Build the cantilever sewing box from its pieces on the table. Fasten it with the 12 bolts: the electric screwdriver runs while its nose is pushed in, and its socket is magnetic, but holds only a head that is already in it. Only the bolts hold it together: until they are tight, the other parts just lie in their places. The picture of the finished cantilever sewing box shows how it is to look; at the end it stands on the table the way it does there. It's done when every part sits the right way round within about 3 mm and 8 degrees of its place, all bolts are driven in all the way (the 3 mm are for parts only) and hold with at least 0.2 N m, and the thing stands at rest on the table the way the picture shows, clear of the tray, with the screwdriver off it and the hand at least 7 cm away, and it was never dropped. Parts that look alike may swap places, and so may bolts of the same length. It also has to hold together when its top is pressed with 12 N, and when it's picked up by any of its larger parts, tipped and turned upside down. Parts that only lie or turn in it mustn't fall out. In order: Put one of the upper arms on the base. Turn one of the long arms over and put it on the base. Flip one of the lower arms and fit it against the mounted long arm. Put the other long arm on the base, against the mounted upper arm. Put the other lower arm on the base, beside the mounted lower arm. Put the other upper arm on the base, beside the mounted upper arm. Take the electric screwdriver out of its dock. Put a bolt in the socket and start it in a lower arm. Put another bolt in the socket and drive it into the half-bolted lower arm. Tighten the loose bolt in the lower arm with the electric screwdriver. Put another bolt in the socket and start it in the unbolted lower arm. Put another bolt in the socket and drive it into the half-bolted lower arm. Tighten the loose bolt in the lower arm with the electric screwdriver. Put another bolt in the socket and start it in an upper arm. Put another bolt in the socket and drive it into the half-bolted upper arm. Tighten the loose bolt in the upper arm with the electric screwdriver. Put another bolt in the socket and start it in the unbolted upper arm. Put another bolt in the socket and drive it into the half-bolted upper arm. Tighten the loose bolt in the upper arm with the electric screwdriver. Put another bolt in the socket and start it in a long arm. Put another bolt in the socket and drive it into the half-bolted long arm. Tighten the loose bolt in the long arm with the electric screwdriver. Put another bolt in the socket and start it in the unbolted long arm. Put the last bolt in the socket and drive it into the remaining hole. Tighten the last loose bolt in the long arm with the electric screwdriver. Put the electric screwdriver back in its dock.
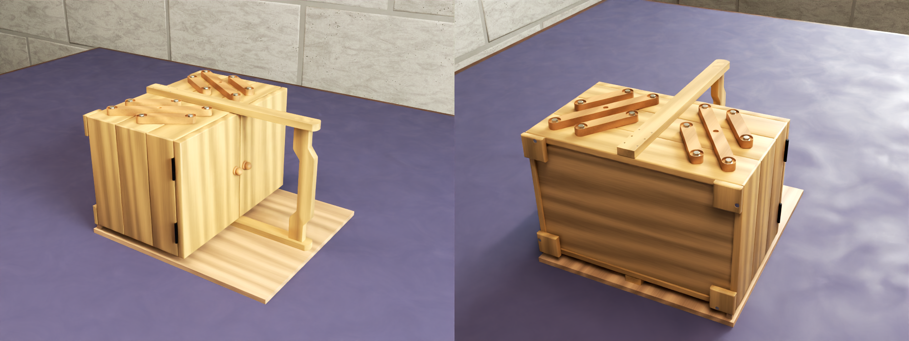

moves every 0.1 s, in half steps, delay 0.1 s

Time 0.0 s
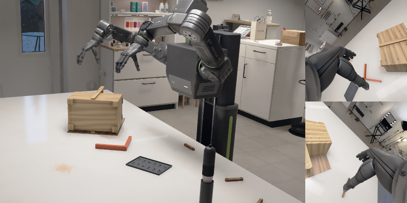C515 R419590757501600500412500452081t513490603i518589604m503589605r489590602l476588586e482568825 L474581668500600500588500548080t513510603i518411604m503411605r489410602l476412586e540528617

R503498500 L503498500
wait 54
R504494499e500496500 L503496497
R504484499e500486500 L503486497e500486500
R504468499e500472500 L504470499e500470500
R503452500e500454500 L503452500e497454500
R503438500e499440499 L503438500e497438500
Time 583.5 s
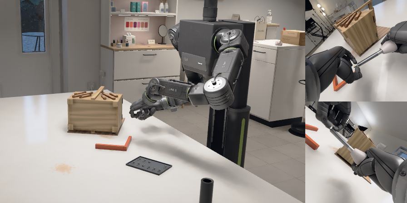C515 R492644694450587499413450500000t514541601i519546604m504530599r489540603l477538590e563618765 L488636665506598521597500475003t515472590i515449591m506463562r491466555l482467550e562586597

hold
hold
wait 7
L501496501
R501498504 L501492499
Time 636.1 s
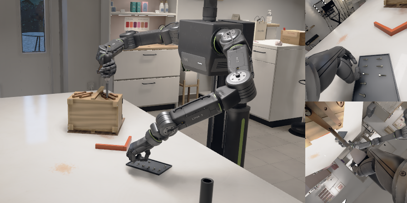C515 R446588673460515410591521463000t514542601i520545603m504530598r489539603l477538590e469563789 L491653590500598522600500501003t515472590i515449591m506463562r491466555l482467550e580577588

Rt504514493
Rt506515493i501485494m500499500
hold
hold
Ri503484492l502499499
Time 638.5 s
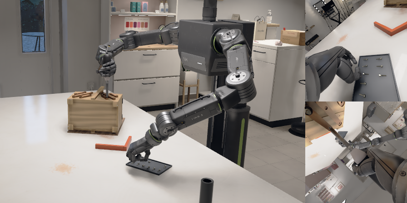C515 R446587673460515410590522463000t513541601i518546604m504530599r489539603l477539590e469563789 L491653590500598522600500501003t515472590i515449591m506463562r491466555l482467550e580577588

hold
R501500501
R501502501
hold
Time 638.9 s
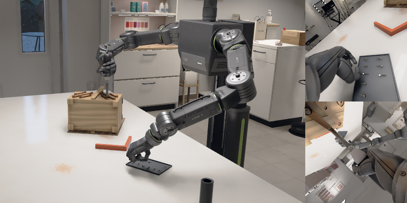C515 R446587673460515410590522463000t513541601i518546604m504530599r489539603l477539590e469563789 L491653590500598522600500501003t515472590i515449591m506463562r491466555l482467550e580577588

hold
hold
hold
hold
Rl499499500
hold
hold
hold
hold
Rl500498499
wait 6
Rm500498498
R501494501
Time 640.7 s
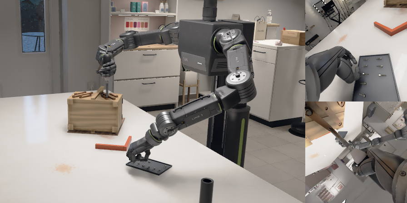C515 R446588673460515410590522463000t513541601i518546604m504530599r489539603l477539590e469563789 L491653590500598522600500501003t515472590i515449591m506463562r491466555l482467550e580577588

hold
R503494503m500499499
Rm500499500
R503498503
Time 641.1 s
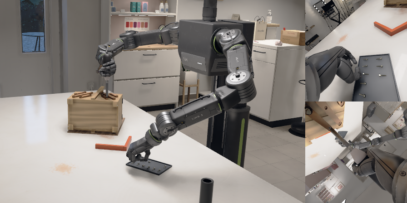C515 R446587673460515410590522463000t513541601i518546604m504530598r489539603l477539590e469563789 L491653590500598522600500501003t515472590i515449591m506463562r491466555l482467550e580577588

hold
R501500501l499499500
R501502501m500498499
hold
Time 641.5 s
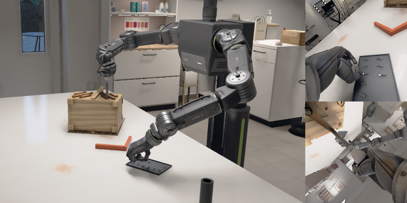C515 R446587673460515410590522463000t513541601i518546604m504530599r489539603l477539590e469563789 L491653590500598522600500501003t515472590i515449591m506463562r491466555l482467550e580577588

hold
hold
hold
R501500501
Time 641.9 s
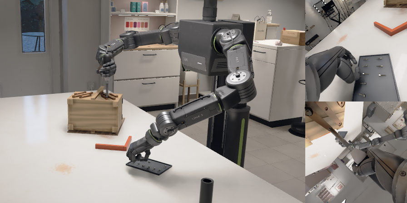C515 R446588673460515410590522463000t513541601i518546604m504530599r489539603l477539590e469563789 L491653590500598522600500501003t515472590i515449591m506463562r491466555l482467550e580577588

hold
hold
hold
Ri499484492
Rl500498500
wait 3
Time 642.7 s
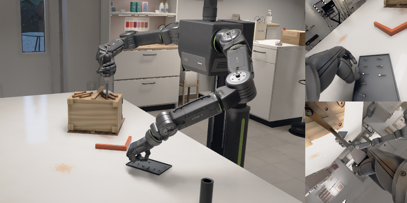C515 R446588673460515410591522463000t513541601i518546604m504530599r489539603l476539591e469563789 L491653590500598522600500501003t515472590i515449591m506463562r491466555l482467550e580577588

hold
R501498501l501498499
R503496503
R503494503
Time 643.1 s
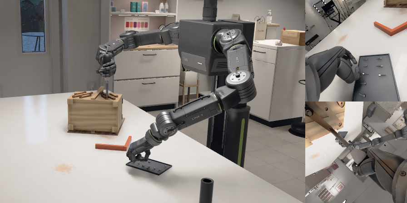C515 R446588673460515410591522464000t513541601i518546604m504530599r489539603l477539591e469563789 L491653590500597522600500501003t515472590i515449591m506463562r491466555l482467550e580577588

Rm500498498
hold
R504496502
R503498500
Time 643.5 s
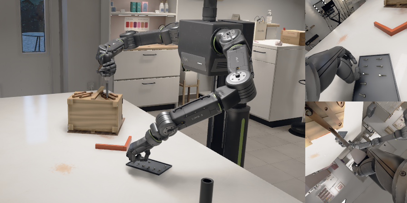C515 R446587674460515410590522463000t514541601i518546604m504529598r489539603l477539590e469563790 L491653590500598522600500501003t515472590i515449591m506463562r491466555l482467550e580577588

R503500500
Rm500499500
R501500501
R503500503
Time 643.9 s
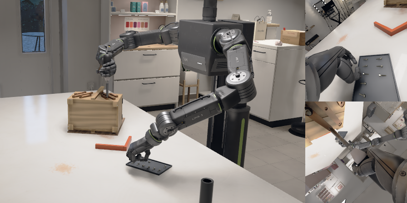C515 R446588673460515410590522463000t514541601i518546604m504530599r489539603l477539590e469563789 L491653590500598522600500501003t515472590i515449591m506463562r491466555l482467550e580577588

Rm500498499
hold
hold
hold
hold
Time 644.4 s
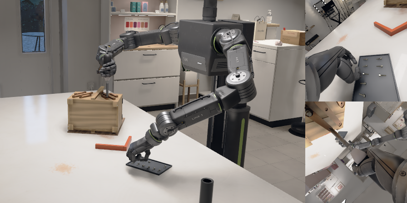C515 R446588674460515410590522463000t514541601i518546604m504530599r489539603l477539590e469563789 L491653590500598522600500501003t515472590i515449591m506463562r491466555l482467550e580577588

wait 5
Rt505515493
hold
R501498501
R501496501
R500494500
hold
R500494500
hold
R503500500
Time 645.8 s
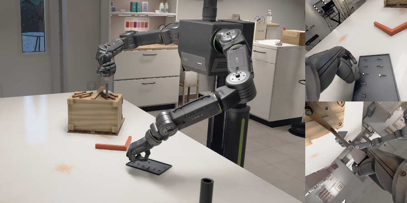C515 R445587673460515410590522463000t514541601i518546604m504530599r489539603l477539590e469563789 L491653590500598522600500501003t515472590i515449591m506463562r491466555l482467550e580577588

hold
Ri499483492m500498498
R501500501
R501502501
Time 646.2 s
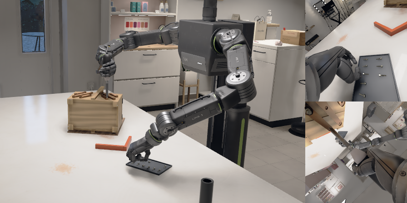C515 R445588673460515410590522463000t513541601i517547604m504529598r489539603l477539590e469563789 L491653590500598522600500501003t515472590i515449591m506463562r491466555l482467550e580577588

hold
Rm500499500
hold
Rl500499500
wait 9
R503498503l501498499
R501494501
R501494501
R501492501
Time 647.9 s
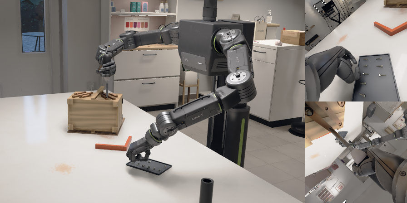C515 R445588673460515410591522464000t513541601i517547604m504530599r489539603l477539590e469563789 L491653590500597522600500501003t515472590i515449591m506463562r491466555l482467550e580577588

R504494502
R504498502l500499500
hold
R501502501
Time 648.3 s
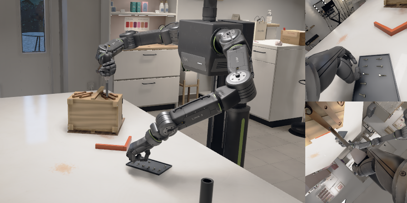C515 R446587673460515410590522463000t514541601i517547604m504530599r489539603l477539591e469563789 L491653590500598522600500501003t515472590i515449591m506463562r491466555l482467550e580577588

hold
hold
R501500501
hold
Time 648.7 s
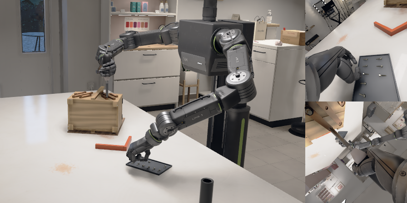C515 R445588673460515410590522463000t514541601i517547604m504530599r489539603l476539591e469563789 L491653590500598522600500501003t515472590i515449591m506463562r491466555l482467550e580577588

hold
hold
hold
hold
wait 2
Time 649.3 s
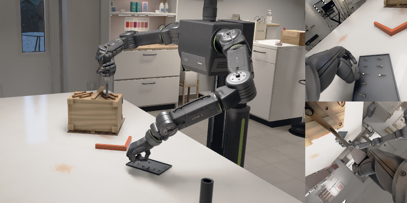C515 R445588673460515410591522464000t513541601i516547604m504530599r489539603l476539591e469563789 L491653590500598522600500501003t515472590i515449591m506463562r491466555l482467550e580577588

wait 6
R503496503
R503494503
Rt504515493
hold
hold
R504498502i500483491
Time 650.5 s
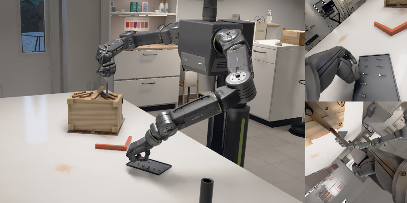C515 R446587673460515410590522463000t513541601i517547604m504530599r489539603l476539591e469563789 L491653590500598522600500501003t515472590i515449591m506463562r491466555l482467550e580577588

hold
R503500500
R501502501
hold
hold
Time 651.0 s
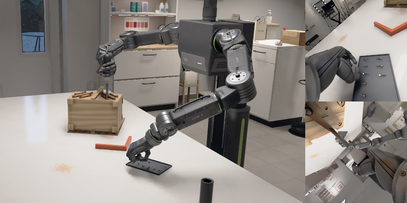C515 R446588673460515410590522463000t513541601i518546604m504530599r489539603l477539591e469563789 L491653590500598522600500501003t515472590i515449591m506463562r491466555l482467550e580577588

Rt505515493
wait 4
Rl501498499
hold
hold
Rm500498499
hold
hold
Rl500499500
R503496500
R504494502
R506492503
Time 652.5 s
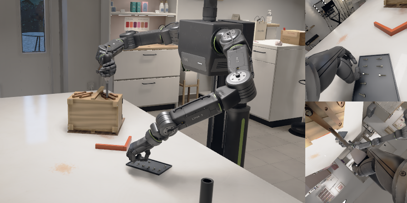C515 R446588673460515410591522464000t513541601i518546604m504530599r489539603l477539591e469563789 L491653590500597522600500501003t515472590i515449591m506463562r491466555l482467550e580577588

hold
R506496503
hold
R504500502
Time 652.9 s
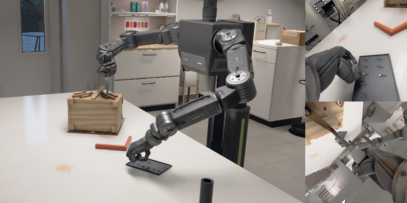C515 R446587673460515410590522463000t513541601i518546604m504530599r489539603l477539591e469563790 L491653590500598522600500501003t515472590i515449591m506463562r491466555l482467550e580577588

R503500500
R501502501
Rm500498498
hold
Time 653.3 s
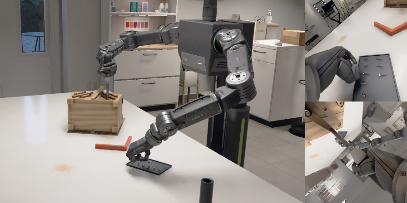C515 R446588673460515410590522463000t513541601i518546604m504529599r489539603l477539591e469563790 L491653590500598522600500501003t515472590i515449591m506463562r491466555l482467550e580577588

hold
hold
Rl501498499
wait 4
Rm500499500
hold
Rt506516492l500499500
Rm500498499
R501498501
R501494501
R500494500
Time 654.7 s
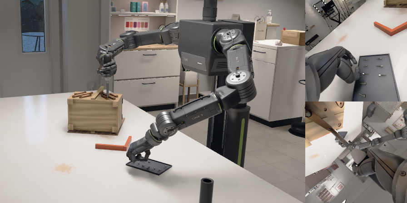C515 R446588673460515410591522463000t514541601i518546604m504530599r489539603l477539591e469563790 L491653590500598522600500501003t515472590i515449591m506463562r491466555l482467550e580577588

R499494499t505515493
hold
R501498501
hold
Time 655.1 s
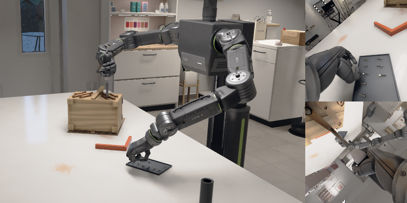C515 R446587673460515410590522463000t514541601i518546604m504530599r489539603l477539591e469563789 L491653590500598522600500501003t515472590i515449591m506463562r491466555l482467550e580577588

R501500501
R501500501
R501502501
hold
hold
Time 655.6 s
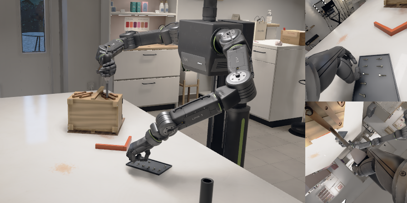C515 R446588673460515410590522463000t514541601i518546604m504530599r489539603l477539591e469563789 L491653590500598522600500501003t515472590i515449591m506463562r491466555l482467550e580577588

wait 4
Rm500498498
Rl501498499
Rt506516492
hold
hold
Ri499483491
hold
R501498501l500499500
R501496501m500499499
R501494501i500483492
R501492501m500499500
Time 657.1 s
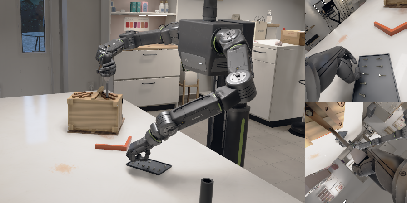C515 R446588673460515410591522464000t514541601i517546604m504529598r489539603l477539591e469563789 L491653590500598522600500501003t515472590i515449591m506463562r491466555l482467550e580577588

hold
R504496502t505515493i498482491
R504500502
hold
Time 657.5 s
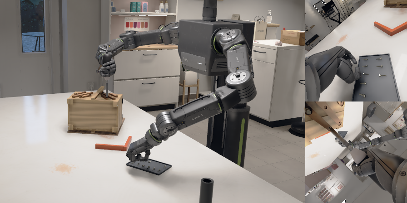C515 R446587673460515410590522463000t514541601i518546604m504530599r489539603l477539591e469563789 L491653590500598522600500501003t515472590i515449591m506463562r491466555l482467550e580577588

R501500501
R501500501
R501500501t505516492
hold
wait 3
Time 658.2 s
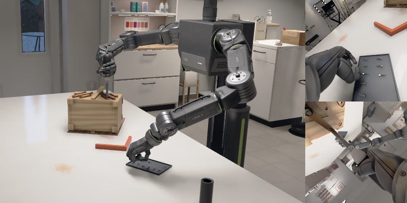C515 R446588673460515410591522463000t514541601i518546604m504530599r489539603l477539591e469563789 L491653590500598522600500501003t515472590i515449591m506463562r491466555l482467550e580577588

hold
Rt505515493
hold
Rl501498499
hold
hold
Rm500498499
Rl500499500
hold
R501498501
R501496501
R501494501
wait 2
R503498503t505516492
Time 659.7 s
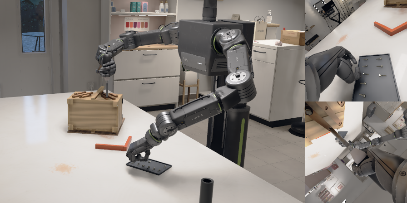C515 R445587673460515410590522463000t514541601i518546604m504529599r489539603l477539591e469563789 L491653590500598522600500501003t515472590i515449591m506463562r491466555l482467550e580577588

hold
hold
R501500501
hold
R503500500
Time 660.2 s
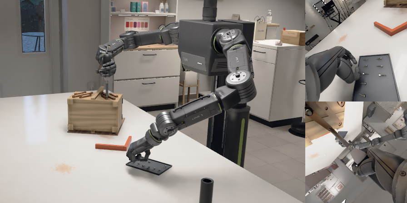C515 R445588673460515410590522463000t514541601i518546604m504529599r489539603l477539591e469563789 L491653590500598522600500501003t515472590i515449591m506463562r491466555l482467550e580577588

hold
hold
Rt505515493
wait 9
Rl501498499
R501496501
Rm500498498
R501494501
Rt505516492l500499500
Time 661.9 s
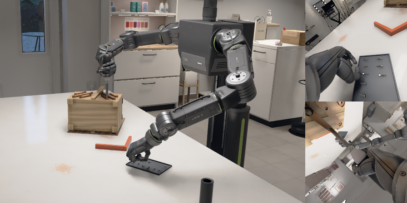C515 R445588673460515410591522464000t514541601i518546604m504529598r489539603l478538590e469563789 L491653590500597522600500501003t515472590i515449591m506463562r491466555l482467550e580577588

hold
R503498503i499482490m500499499
hold
R503500503i499482491
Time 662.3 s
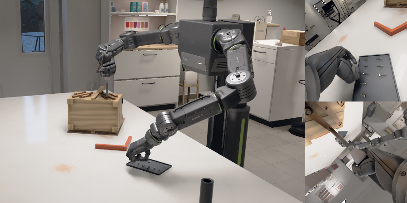C515 R446587673460515410590522463000t514541601i517546604m504529598r489539603l477539591e469563789 L491653590500598522600500501003t515472590i515449591m506463562r491466555l482467550e580577588

R501500501i500483491
R503500500m500499500
R503500500i500482491
Ri499482491
hold
Ri500482491
hold
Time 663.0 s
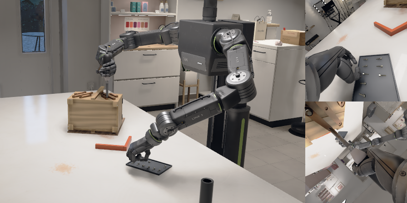C515 R446588673460515410590522464000t514541601i518546604m504530599r489539603l477539591e469563789 L491653590500598522600500501003t515472590i515449591m506463562r491466555l482467550e580577588

hold
Rt505515493i499482490
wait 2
Ri500483491
Rt506516492
hold
Ri501483492
R501496501l500499500
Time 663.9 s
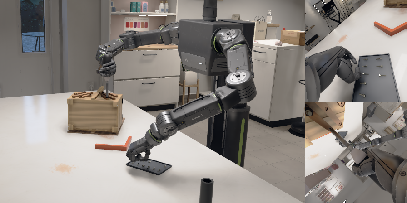C515 R446588673460515410591522464000t514540602i516546604m504529599r489539603l477539591e469563789 L491653590500598522600500501003t515472590i515449591m506463562r491466555l482467550e580577588

R501494501
Rt505516492
Ri500482491
hold
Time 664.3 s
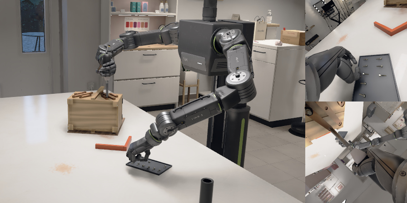C515 R445587673460515410590522463000t514541601i517547604m504529599r489539603l476539591e469563789 L491653590500598522600500501003t515472590i515449591m506463562r491466555l482467550e580577588

hold
R503498503t504515493i499481490l501498499
R501500501
hold
R503502500i500482491
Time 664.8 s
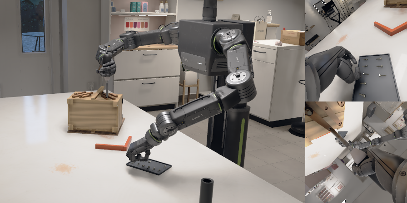C515 R446588673460515410590522463000t514540602i516546604m504529599r489539603l477539591e469563789 L491653590500598522600500501003t515472590i515449591m506463562r491466555l482467550e580577588

hold
hold
hold
R501500501
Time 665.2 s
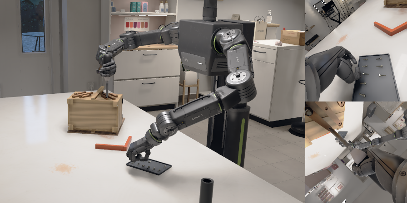C515 R446588673460515410590522464000t514540602i517546604m504529599r489539603l477539591e469563789 L491653590500598522600500501003t515472590i515449591m506463562r491466555l482467550e580577588

Rl500499500
hold
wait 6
Rt504516492
R501498501
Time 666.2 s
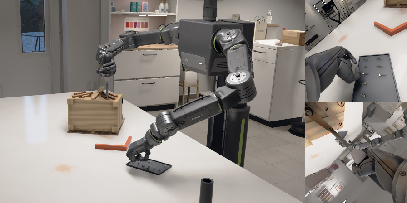C515 R446588673460515410591522464000t514541601i517546604m504529599r489539603l476539591e469563789 L491653590500598522600500501003t515472590i515449591m506463562r491466555l482467550e580577588

R501496501m501500500
R501494501
Rl501498499
Rt504515493m500498499
hold
R503498503
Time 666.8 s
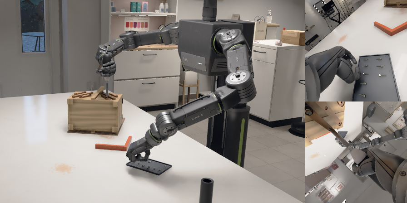C515 R446587673460515410590522463000t514541601i517546604m505529599r489539603l477539591e469563789 L491653590500598522600500501003t515472590i515449591m506463562r491466555l482467550e580577588

R503500503m500499499
hold
R501500501
R501500501
